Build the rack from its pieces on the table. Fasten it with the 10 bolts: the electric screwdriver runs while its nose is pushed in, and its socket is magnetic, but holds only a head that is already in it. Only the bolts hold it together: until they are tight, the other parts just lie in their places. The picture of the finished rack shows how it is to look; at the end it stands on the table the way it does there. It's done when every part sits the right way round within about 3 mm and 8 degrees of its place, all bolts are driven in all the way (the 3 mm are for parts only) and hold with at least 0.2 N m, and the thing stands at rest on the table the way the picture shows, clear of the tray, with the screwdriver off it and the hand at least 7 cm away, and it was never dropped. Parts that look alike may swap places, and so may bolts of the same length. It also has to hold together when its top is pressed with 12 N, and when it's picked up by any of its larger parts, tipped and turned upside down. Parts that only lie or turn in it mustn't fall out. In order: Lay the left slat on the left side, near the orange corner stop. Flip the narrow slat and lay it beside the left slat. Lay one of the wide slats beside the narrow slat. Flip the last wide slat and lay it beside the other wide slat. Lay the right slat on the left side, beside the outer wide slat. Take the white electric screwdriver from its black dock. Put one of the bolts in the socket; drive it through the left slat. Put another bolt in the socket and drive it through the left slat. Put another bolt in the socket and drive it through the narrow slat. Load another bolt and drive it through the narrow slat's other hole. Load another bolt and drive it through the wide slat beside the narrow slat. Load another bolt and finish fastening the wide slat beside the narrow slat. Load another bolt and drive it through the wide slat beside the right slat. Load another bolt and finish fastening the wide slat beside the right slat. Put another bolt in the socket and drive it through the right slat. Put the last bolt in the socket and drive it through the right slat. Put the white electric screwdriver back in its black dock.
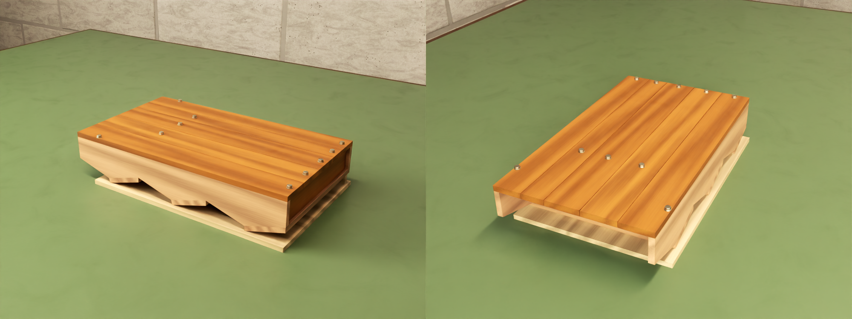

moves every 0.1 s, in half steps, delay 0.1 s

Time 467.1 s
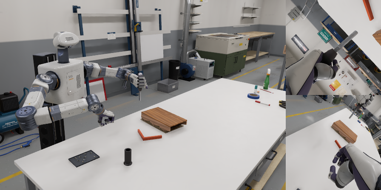C518 R449660579497600509568495573001t518535606i518559608m506544574r490540566l479539559e362625528 L517614646600506495506483598000t535436603i520462568m505464568r491470566l479471565e474625750

R512512511500572500500 L497490461498532501500
R510512512502574499500 L498494480499518502500
R510510512499574498500
R510510512499574498500
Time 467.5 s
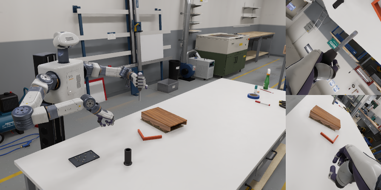C518 R452662581502599510594495533001t518535606i518559608m506544574r490540566l479539559e357624527 L516612638597506476524484596000t535436603i520462568m506464568r491470566l479471565e474623751

R512510511500574500500 L500500500500502500500l499488481
R512512511500570500500 Lm500494488
R511510509500562500500
R509508508499548498500 L500500500501500502500
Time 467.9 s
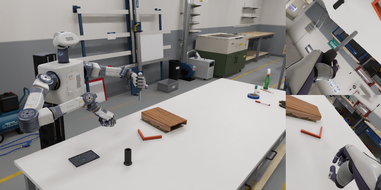C518 R454664583506599508599495486001t518535606i518559608m506544574r490540566l479539559e362628529 L516612638597506475525483595000t535436603i520462568m506464568r491470566l479471565e473622751

R506504505500534500500
R503502503500520500500 Lm499494489
R502500501498510501500
hold
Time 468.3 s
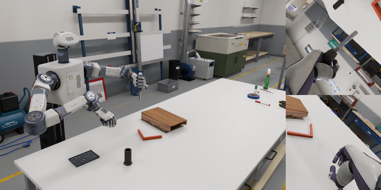C518 R455665584509599507593494465001t518535606i518559608m506544574r490540566l479539559e369633531 L516612638597506476525483595000t535436603i520462568m505464568r491470566l479471565e473622751

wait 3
Ll498488482
Lm500494489
hold
B498495495
Ll499488482 B494483483
B489467469
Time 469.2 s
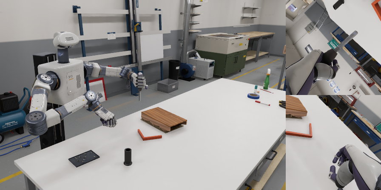C518 R455665584508600506593494464001t518535606i518559608m506544574r490540566l479539559e369633531 L516612637597506475526484595000t535436603i520462568m505464568r491470566l479471565e473622751

B485455458
R491502490 Lm501494489 B484451454
B487455458
B493467469
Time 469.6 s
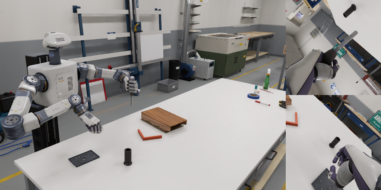C518 R433665561509599505589494454001t518535606i518559608m506544574r490540566l479539559e342633518 L499612607593506465536483592000t535436603i520462568m505464568r491470566l479471565e470622726

L509502510501500502500 B498485485
hold
hold
Lm500494489
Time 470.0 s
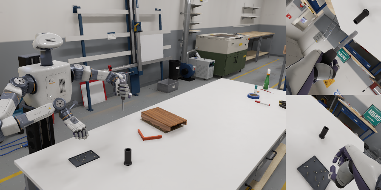C518 R421665549509599505586494449001t518535606i518559608m506544574r490540566l479539559e327633512 L490612592591506460541483590000t535436603i520462568m506464568r491470566l479471565e467622712

hold
L494498493
hold
hold
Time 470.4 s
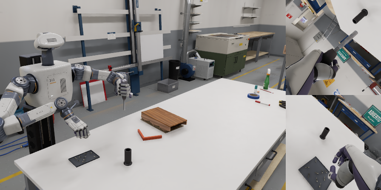C518 R421665550509599505586494449001t518535606i518559608m506544574r490540566l479539559e328633513 L491612593591506460541483590000t535436603i520462568m506464568r491470566l479471565e468622713

hold
Lm499494489r499489488
hold
hold
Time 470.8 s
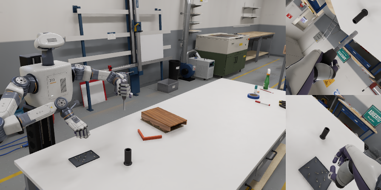C518 R422665550509599504586494449001t518535606i518559608m506544574r490540566l479539559e328633513 L491612593591506460541483590000t535436603i520462568m505464568r491470566l479471565e468622712

hold
hold
hold
R500508500
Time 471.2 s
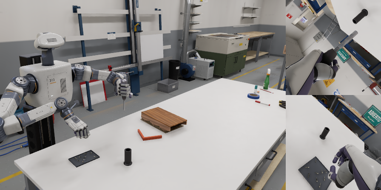C518 R422665550509599504586494449001t518535606i518559608m506544574r490540566l479539559e328633513 L491612593591506460541483590000t535436603i520462568m505464568r491470566l479471565e467622712

R498520499 Lm500494489
R498540499
R496562499
R496580501
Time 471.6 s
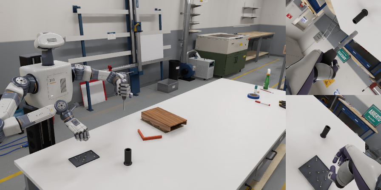C518 R421672550509599504586495449001t518535606i518559608m506544574r490540566l479539559e326636514 L491612593591506460541483590000t535436603i520462568m505464568r491470566l479471565e467622712

R496586501502500499500
R498578501
R498566501
R498550501 Lr498489487
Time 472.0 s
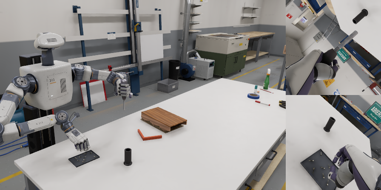C518 R421686550509599505586495449001t518535606i518559608m506544574r490540566l479539559e324641516 L491612593591506460541483590000t535436603i520462568m505464568r491470566l479471565e467622712

R500534500e497506503 Lm501494489
R500520500
Li500493491
hold
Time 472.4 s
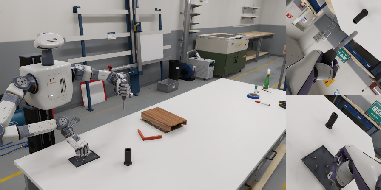C518 R421692550509599505586495449001t518535606i518559608m506544574r490540566l479539559e323643517 L491612593591506460541483590000t535436603i520462568m506464568r491470566l479471565e467622712

hold
hold
Lm500494489
hold
hold
hold
hold
hold
Li501493490m499494489r499489487
hold
hold
hold
hold
hold
hold
Lm500494489
hold
hold
Lr498489487
hold
hold
hold
Lm501494489
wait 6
R502502501 Lm500494489
R504506505500498500500
R504510507
R502510508
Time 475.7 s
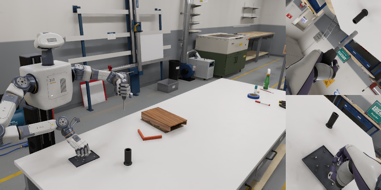C518 R421693550509599505586495450001t518535606i518559608m506544574r490540566l479539559e323643517 L491612593591506460541483590000t535436603i520462568m506464568r491470566l479471565e467622712

R504510507 Lm499494489
R504510507500498500500 Lr499489487
R504510507
R504510505
